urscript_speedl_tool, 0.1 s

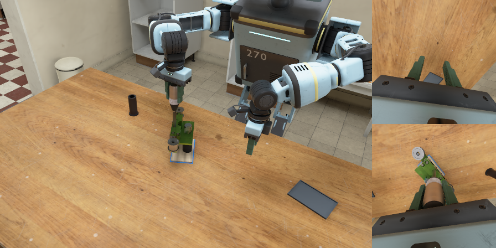R -27 585 909, 0 100 1, -85 0 52, 37. L 242 678 757, 0 100 1, 44 -1 90, 44. Base. Camera 861, 2 61 79, 100 -3 0

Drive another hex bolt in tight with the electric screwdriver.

speedl(in_tool([0.000, 0.000, 0.000, 0.00, 0.00, 0.00]), a=5) # right
rq_move(193) # right
speedl(in_tool([0.000, 0.000, 0.000, 0.00, 0.00, 0.00]), a=5) # left
rq_move(152) # left
set_base([0.000, 0.000, 0.00])
